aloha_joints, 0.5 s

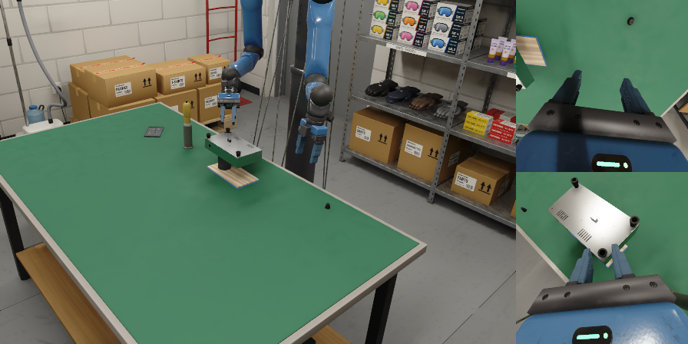R joints -30 -20 111 19 -46 154, 390 22 187, 49 56 -67, 75 -66 0, 36. L joints 45 11 98 9 -105 -50, 410 495 218, 15 -6 -99, 13 99 -4, 71. Torso joints 815. Base. Camera 1559 1483 965, -60 -64 -48, -74 67 3
[0.779, 0.188, 1.718, 0.155, -1.836, -0.866, 0.76, -0.520, -0.348, 1.943, 0.332, -0.809, 2.686, 0.38, 0.815, 0.000, 0.000, 0.000]

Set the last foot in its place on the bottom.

[1.175, 0.196, 1.409, 0.576, -1.660, -1.610, 0.38, -0.490, -0.401, 2.129, 0.322, -0.947, 2.706, 0.38, 0.815, 0.000, 0.000, 0.000]
